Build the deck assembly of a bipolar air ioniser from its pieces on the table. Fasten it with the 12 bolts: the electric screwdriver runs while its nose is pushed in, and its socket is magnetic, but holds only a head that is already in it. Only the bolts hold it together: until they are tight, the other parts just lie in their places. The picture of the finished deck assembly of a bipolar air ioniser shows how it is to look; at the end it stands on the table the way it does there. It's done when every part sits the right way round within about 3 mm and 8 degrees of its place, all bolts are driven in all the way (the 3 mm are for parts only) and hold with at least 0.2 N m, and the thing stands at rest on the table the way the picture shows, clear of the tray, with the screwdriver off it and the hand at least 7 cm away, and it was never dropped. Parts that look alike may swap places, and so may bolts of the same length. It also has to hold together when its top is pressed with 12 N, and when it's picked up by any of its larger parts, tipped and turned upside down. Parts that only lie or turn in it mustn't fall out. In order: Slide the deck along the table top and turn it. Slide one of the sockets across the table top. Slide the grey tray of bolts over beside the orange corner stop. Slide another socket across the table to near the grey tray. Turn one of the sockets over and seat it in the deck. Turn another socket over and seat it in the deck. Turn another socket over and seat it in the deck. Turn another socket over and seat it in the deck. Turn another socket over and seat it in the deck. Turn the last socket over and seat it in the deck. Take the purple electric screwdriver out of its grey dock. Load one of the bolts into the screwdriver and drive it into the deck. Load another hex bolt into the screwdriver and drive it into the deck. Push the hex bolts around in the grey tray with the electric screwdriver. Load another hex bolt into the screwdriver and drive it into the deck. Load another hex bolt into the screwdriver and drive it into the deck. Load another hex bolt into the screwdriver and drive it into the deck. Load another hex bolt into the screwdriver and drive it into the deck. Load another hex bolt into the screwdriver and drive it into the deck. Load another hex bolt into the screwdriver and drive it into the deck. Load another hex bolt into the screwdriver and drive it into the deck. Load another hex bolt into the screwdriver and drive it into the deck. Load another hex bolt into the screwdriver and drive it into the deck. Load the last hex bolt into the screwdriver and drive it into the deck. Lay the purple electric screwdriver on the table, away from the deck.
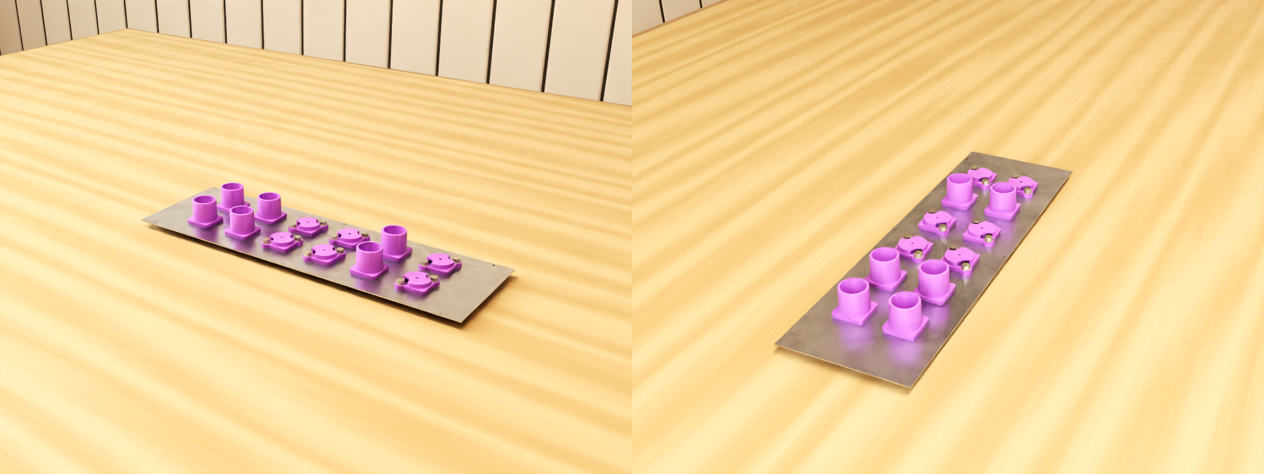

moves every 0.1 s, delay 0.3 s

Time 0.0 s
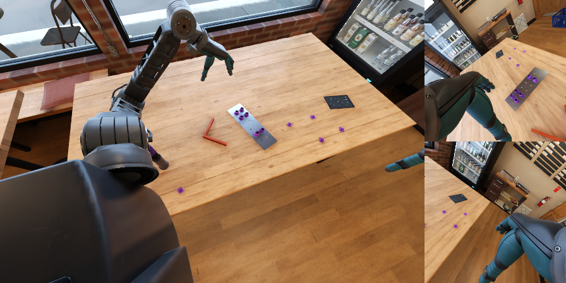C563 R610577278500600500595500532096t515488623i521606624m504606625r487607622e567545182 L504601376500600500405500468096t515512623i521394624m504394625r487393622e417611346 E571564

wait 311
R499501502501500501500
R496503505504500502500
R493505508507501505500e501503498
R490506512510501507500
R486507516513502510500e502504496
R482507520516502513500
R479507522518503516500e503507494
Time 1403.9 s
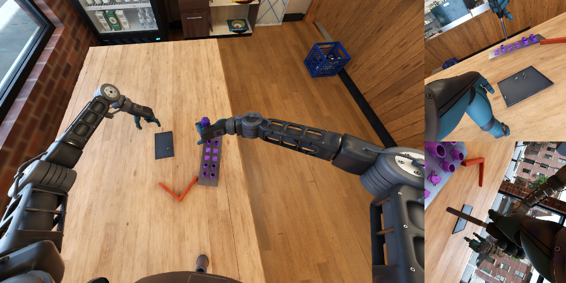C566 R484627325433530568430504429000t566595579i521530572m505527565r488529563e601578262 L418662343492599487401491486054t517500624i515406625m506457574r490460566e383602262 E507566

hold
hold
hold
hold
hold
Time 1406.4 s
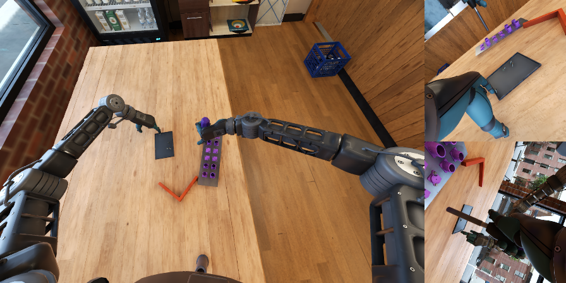C566 R484627325433530568430504429000t566595579i521530572m505527565r488529563e601578262 L417669339486599499401486495055t515501624i515406625m506457574r490460566e379602257 E507566

L502500498
L501500498
L501500498
L500500497
L500499497
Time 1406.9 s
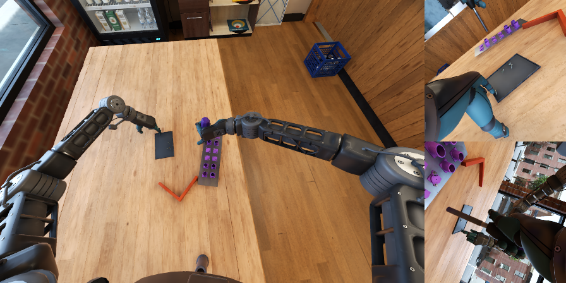C566 R484627325433530568430504429000t566595579i521530572m505527565r488529563e601578262 L418669338486599499401486495055t515501624i515406625m506457574r490460566e378602256 E507566

L500499497
L500500497
L499501497
L499501497
L499500497
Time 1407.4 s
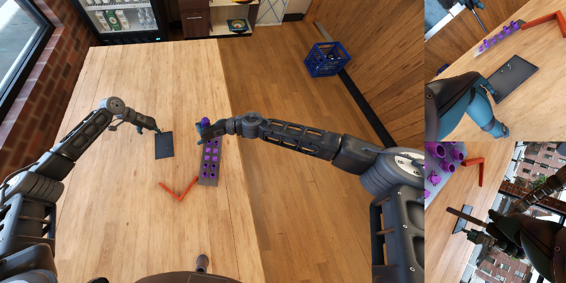C566 R484627325433530568430504429000t566595579i521530572m505527565r488529563e601578262 L418669336486599499401486495055t515501624i515406625m506457574r490460566e377602255 E507566

L499500498
L499500498
L499500498
hold
hold
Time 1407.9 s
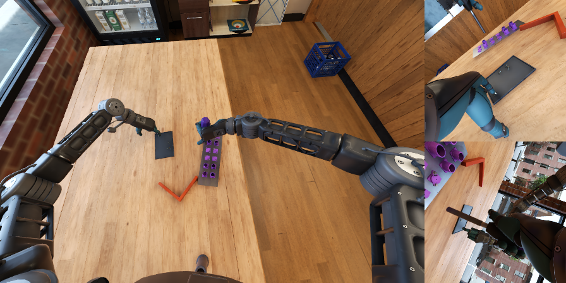C566 R484627325433530568430504429000t566595579i521530572m505527565r488529563e601578262 L418669335486599499401486495055t515501624i515406625m506457574r490460566e376602253 E507566

hold
hold
hold
hold
hold
hold
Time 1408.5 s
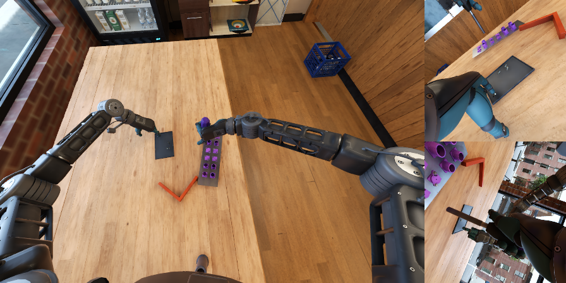C566 R484627325433530568430504429000t566595579i521530572m505527565r488529563e601578262 L417669334486599499401486495055t515501624i515406625m506457574r490460566e375602253 E507566

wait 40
L500496500t501493498i500509493
L500490501t501488492i500513486
L500487502500499500500t500487485i500513484
L502490502499498499500t500490485i501510490
L503494502499497499500t501490490i501510496
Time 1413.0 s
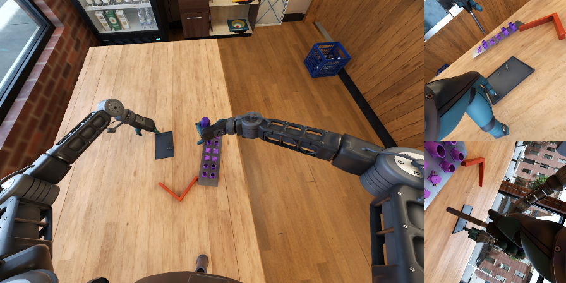C566 R484627325433530568430504429000t566595579i521530572m505527565r488529563e601578262 L417667334486599499401486495042t516493622i516417618m506457574r490460566e375601253 E507566

L504496503499496499500t501489496i501509499
L504498503499495499500t501489499i501512500
L504499503499496498500t501491500i501508500
L504500503499496498500i501505500
L504500503499495499500t501494500i501503500
